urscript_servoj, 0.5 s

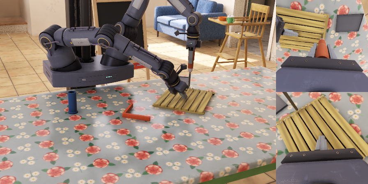R joints -37 94 14 41 12 41 105, 443 376 791, -15 63 -76, 97 24 0, 0. L joints 15 13 -29 105 -11 51 10, 323 481 939, -1 0 -100, -73 68 1, 34. Torso joints 507. Base. Camera 1851 -559 1446, -84 40 -36, 42 91 2
servoj([-0.6483, 1.6438, 0.2357, 0.7136, 0.2051, 0.7164, 1.8297]) # right
rq_move(255) # right
servoj([0.2697, 0.2220, -0.5104, 1.8277, -0.1907, 0.8842, 0.1670]) # left
rq_move(176) # left
set_torso([0.507])
set_base([0.000, 0.000, 0.0000])

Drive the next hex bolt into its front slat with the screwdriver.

servoj([-0.6497, 1.6519, 0.2325, 0.7098, 0.2027, 0.7161, 1.8306]) # right
servoj([0.2766, 0.2361, -0.5088, 1.8120, -0.1813, 0.8854, 0.1582]) # left
rq_move(255) # left
set_base([0.000, 0.000, 0.0003])
